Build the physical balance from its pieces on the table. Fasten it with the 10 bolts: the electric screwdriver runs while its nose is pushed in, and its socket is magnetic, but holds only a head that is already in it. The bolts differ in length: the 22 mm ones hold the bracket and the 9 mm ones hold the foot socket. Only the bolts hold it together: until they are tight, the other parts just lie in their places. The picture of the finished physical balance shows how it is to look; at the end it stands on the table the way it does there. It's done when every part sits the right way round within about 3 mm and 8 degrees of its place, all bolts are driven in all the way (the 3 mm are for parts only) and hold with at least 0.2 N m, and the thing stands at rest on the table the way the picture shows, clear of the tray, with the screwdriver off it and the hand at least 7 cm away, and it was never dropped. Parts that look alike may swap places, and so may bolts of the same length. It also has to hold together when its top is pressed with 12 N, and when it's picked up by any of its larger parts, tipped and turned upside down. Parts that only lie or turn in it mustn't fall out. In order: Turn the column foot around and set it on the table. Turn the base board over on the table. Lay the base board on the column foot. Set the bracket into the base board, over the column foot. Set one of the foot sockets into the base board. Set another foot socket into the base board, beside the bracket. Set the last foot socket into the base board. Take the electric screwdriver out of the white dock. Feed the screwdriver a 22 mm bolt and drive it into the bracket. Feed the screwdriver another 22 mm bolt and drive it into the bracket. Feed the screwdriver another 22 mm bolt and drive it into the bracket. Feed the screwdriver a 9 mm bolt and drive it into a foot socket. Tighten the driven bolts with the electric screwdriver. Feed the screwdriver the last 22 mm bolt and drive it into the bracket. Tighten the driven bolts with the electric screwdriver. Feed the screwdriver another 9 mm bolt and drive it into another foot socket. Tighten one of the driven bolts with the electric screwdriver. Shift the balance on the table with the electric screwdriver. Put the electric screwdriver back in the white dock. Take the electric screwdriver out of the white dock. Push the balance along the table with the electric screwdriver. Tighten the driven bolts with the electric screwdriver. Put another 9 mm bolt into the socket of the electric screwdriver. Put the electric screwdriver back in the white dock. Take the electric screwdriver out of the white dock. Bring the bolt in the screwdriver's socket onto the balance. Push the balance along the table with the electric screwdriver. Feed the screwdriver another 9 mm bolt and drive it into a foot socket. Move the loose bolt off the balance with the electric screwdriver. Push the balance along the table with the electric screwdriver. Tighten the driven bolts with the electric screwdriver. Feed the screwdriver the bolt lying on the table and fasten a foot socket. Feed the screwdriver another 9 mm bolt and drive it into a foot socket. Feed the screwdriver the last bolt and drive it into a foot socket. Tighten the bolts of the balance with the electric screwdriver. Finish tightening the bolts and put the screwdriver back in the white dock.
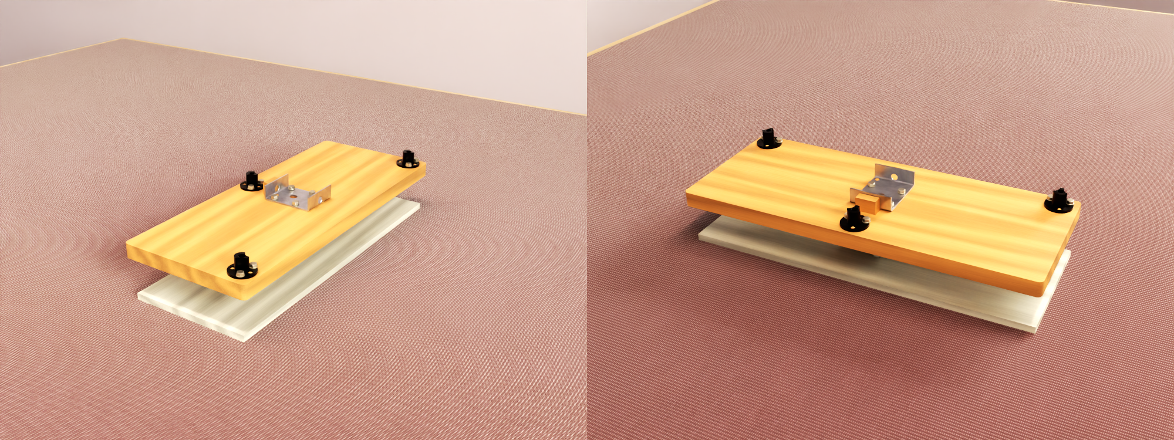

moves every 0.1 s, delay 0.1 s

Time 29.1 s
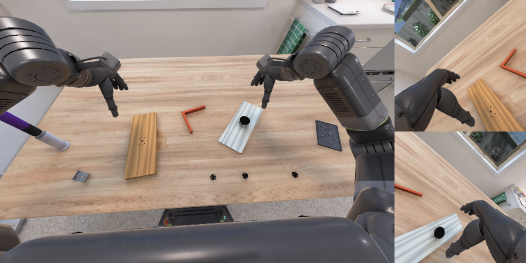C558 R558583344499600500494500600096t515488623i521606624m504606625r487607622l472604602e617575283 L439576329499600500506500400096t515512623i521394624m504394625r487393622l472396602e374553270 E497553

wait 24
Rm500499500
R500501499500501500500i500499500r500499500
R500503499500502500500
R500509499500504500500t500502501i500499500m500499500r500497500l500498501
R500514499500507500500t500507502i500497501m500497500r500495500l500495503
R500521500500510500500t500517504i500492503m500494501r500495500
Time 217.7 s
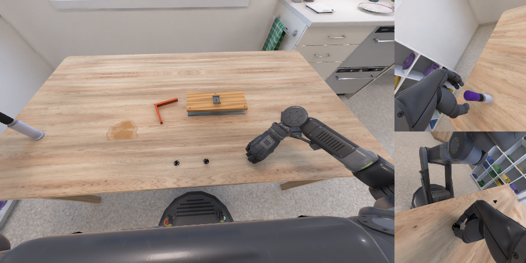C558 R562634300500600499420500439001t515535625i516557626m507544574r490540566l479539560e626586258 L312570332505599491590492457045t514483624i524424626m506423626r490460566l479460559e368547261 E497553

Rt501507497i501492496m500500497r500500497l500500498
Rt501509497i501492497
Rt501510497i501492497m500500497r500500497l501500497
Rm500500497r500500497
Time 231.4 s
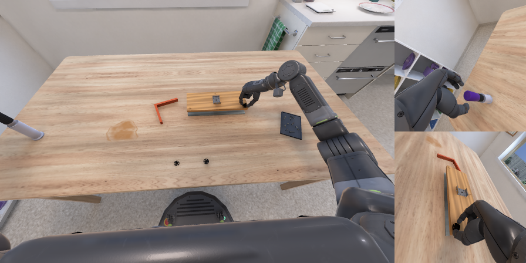C558 R561621367499600498412500547011t516528624i516564625m507543566r490540559l478541553e606588287 L312570332505599491590492457045t514483624i524424626m506423626r490460566l479460559e368547261 E497553

Rm499502505
R501497499m499500506r500500502l500500503
R501495499t500501500r500500502l500500502
R501490500m500499503r500500502
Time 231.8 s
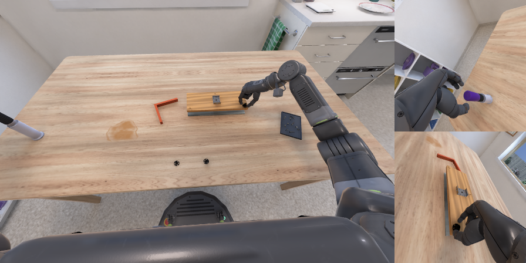C558 R561621367499600498412500547011t515529624i515565625m506544571r490540562l479540558e606588287 L312570332505599491590492457045t514483624i524424626m506423626r490460566l479460559e368547261 E497553

R501485500r500500502
R501479500r500500502
R501479500
R501482500
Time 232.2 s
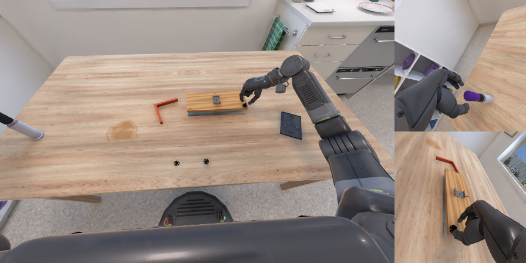C558 R561616367499600499411500547010t515529624i515565625m506543574r490540565l479539559e606586288 L312570332505599491590492457045t514483624i524424626m506423626r490460566l479460559e368547261 E497553

R501488499
hold
hold
hold
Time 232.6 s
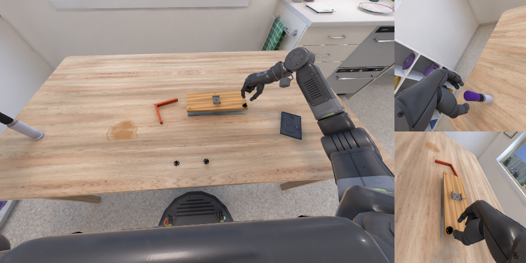C558 R561611368499600499411500547010t515529624i515565625m506543574r490540566l479539559e606584289 L312570332505599491590492457045t514483624i524424626m506423626r490460566l479460559e368547261 E497553

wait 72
R500499498500499500500
R496499495500497500500
R490500490500495500500e502500500
R482502483500491500500 Le500497499
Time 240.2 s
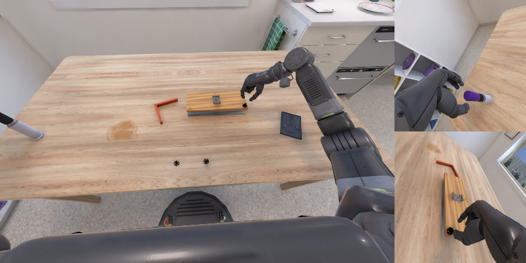C558 R560611367499600498410500544010t515529624i515565625m506543574r490540566l479539559e606584289 L312570332505599491590492457045t514483624i524424626m506423626r490460566l479460559e368547261 E497553

R476503477500487500500
R468504471500483501500
R463507466499481500500
R460505464500480500500
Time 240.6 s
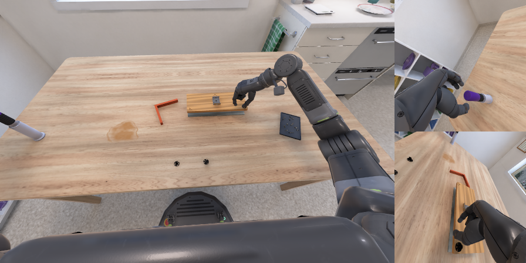C558 R546613355500600498403500523010t515529624i515565625m506543574r490540566l479539559e605587288 L312570330505599491590492458045t514483624i524424626m506423626r490460566l479460559e368547259 E497553

R458505463500479501500t500499500
R458505463500479501500
R458505463500479500500
R458505463500479500500
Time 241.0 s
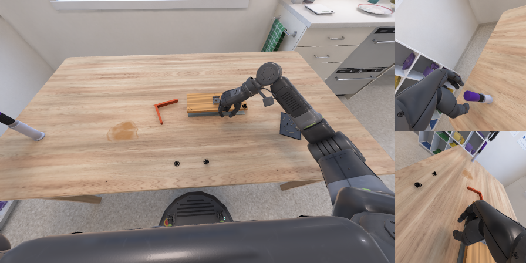C558 R530614340500600499400500497010t515529624i515565625m506543574r490540566l479539559e600589286 L311569328505599491590492458045t514483624i524424626m506423626r490460566l479460559e367546257 E497553

R457506462499479501500
R457506462499479501500
R458506462500479500500
R459505462500479500500
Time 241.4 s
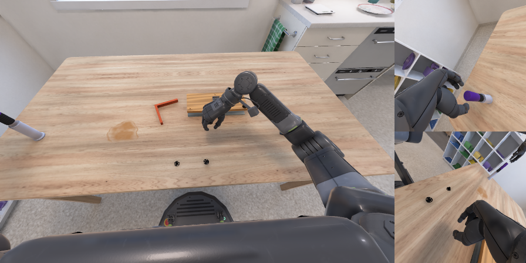C558 R513617325500600498405499468011t515528624i515565625m506543574r490540566l479539559e592593290 L311569328505599491590492458045t514483624i524424626m506423626r490460566l479460559e367546257 E497553

R460504462500479500500i500501500
R459505463500480501500
R458505463500480501500
R458505463500480501500
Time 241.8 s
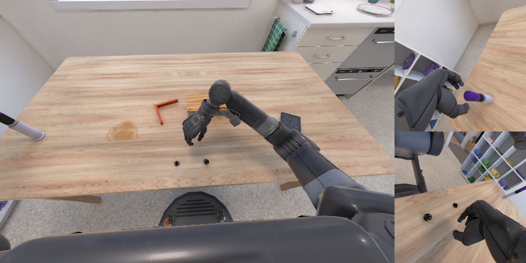C558 R494620308500600498420499440011t515528624i515566625m506543574r490540566l479539559e576597294 L311569328505599491590492458045t514483624i524424626m506423626r490460566l479460559e367546257 E497553

R461505465500481500500
R468504470500484500500e469499511
R477503476500487501500t500499500e479493513
R485502484500491501500
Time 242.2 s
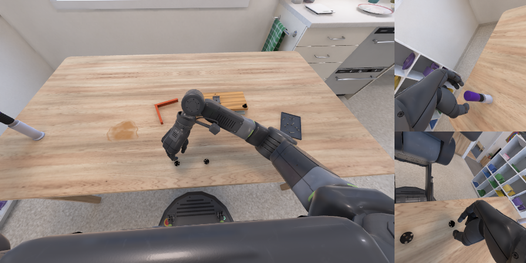C558 R481623297501600499437500422011t515528624i515566625m506543574r490540566l479539559e564598301 L312571327505599491591492459045t514483624i524424626m506423626r490460566l479460559e369548257 E497553

R492500491500495501500
R497500495
hold
R501499499500500500500
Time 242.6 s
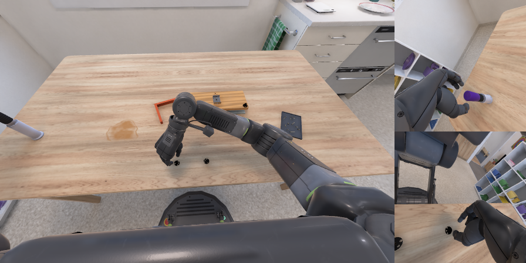C558 R478625295500600499440499420012t515528624i515566625m506543574r490540566l479539559e561600299 L312572331504599491590492457045t514483624i524424626m506423626r490460566l479460559e368550259 E497553

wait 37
R501502499
R501506500
R502512500
R502517500
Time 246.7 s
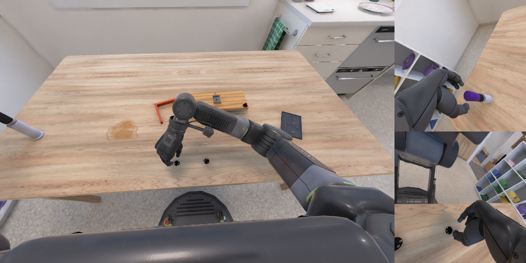C558 R478627295501600499440499420012t515527624i515566625m506543574r490540566l479539559e561601299 L312572331504599491590492457045t514483624i524424626m506423626r490460566l479460559e368550259 E497553

R503520500
R503518500
R502514500
R501509500
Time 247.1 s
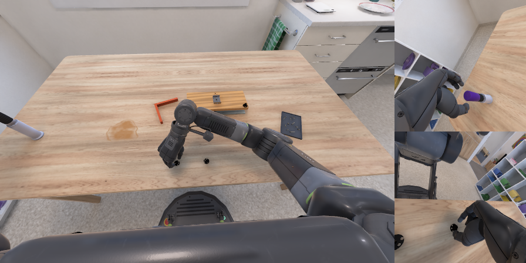C558 R479634295501600499439499420012t515527624i515566625m506543574r490540566l479539559e562603297 L312572331504599491590492457045t514483624i524424626m506423626r490460566l479460559e368550259 E497553

R501505499
R501501499
hold
hold
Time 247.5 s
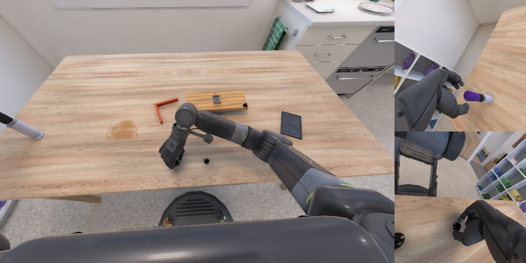C558 R479637295500600499440499420012t515527624i515566625m506543574r490540566l479539559e563604296 L312572331504599491590492457045t514483624i524424626m506423626r490460566l479460559e368550259 E497553

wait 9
R500499500
Rt501501500i500499500
Rt500506500i500495500
R501500500
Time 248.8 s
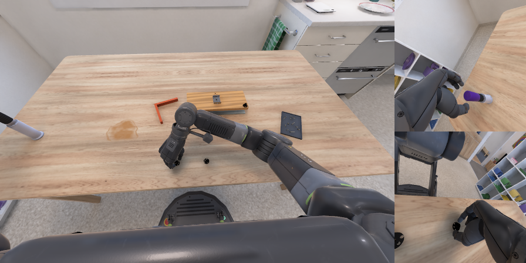C558 R479637296500600499440499420011t515528624i515565625m506543574r490540566l479539559e562604296 L312572331504599491590492457045t514483624i524424626m506423626r490460566l479460559e368550259 E497553

Rt500505500i500495500
Rt500505500i500495500
R501499499t500505500i501494500
Rt500505500i500498500
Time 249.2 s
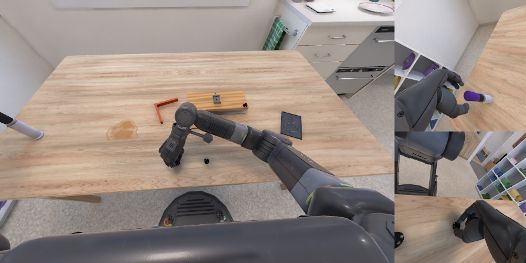C558 R479637296500600499440499420001t515535625i515560626m506543574r490540566l479539559e562604296 L312572331504599491590492457045t514483624i524424626m506423626r490460566l479460559e368550259 E497553

R501499500501501500500t500505500
Rt500503498i501494498
R501499499t501507497i502489496m500500497r500501498l500500498
R501497499t501507497i502488496r500500497
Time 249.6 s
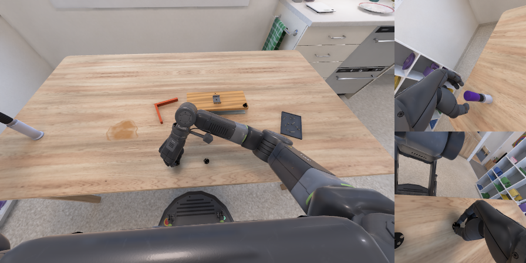C558 R479637296500600500439500421000t515537625i516558626m506543574r490540566l479539559e563604296 L312572331504599491590492457045t514483624i524424626m506423626r490460566l479460559e368550260 E497553

R501491499t501509497m500500497r500500497l501500497
R501484500i501492498m500500497r500500497
R501481499m500500497r500500497l501500498
R501483499m500500497r500500497l500500498
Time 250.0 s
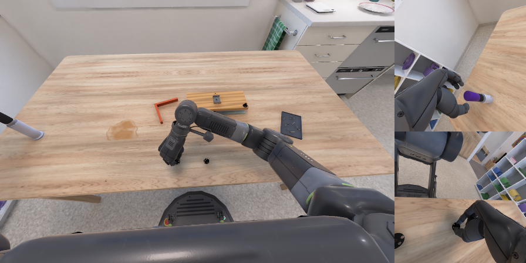C558 R479633296500600500439500421000t515537624i516557626m506544570r490540562l479540556e563603297 L312572331504599491590492457045t514483624i524424626m506423626r490460566l479460559e368550259 E497553

R501489499m500500497r500500497l500500498
Rm500500497l500500498
Rm500500497r500501497l500501498
Rm500500497l500501498
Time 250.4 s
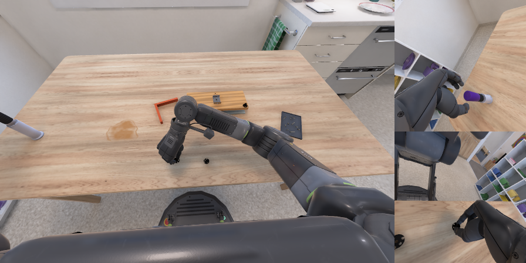C558 R479630296500600500439500421000t515537624i516557626m506544566r491540558l479540553e562601298 L312572331504599491590492457045t514483624i524424626m506423626r490460566l479460559e368550259 E497553

hold
Rm500501498r499501499l500501499
hold
Rr499502499
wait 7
Rt502509497
hold
